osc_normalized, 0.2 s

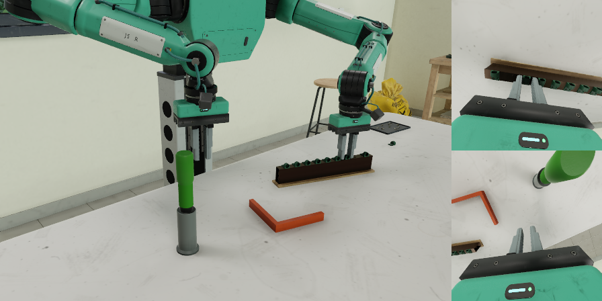R 505 -399 171, 0 0 -100, -36 -93 0, 15. L 567 82 65, 0 0 -100, -36 -93 0, 21. Base. Camera 1161 -896 500, -70 61 -36, 65 76 0

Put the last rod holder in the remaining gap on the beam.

[0.000, 0.000, 0.000, 0.000, 0.000, 0.000, 0.72, -0.005, 0.012, 0.084, 0.000, 0.000, 0.000, 0.62, 0.000, 0.000, 0.000]
